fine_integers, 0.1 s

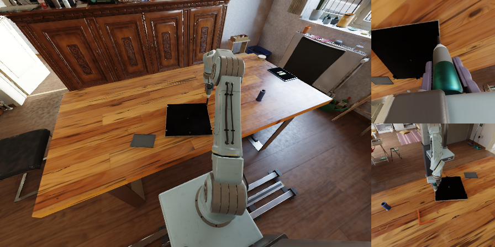R 656 -271 194, 1 0 -100, -26 -97 0, 35. Base. Camera 11 155 736, 59 -25 -77, -39 -92 0
65625,-27107,19382,31134,-4086,169,3531,0,0,0

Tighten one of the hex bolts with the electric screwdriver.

65669,-27169,19475,31116,-4086,172,2597,0,2,0
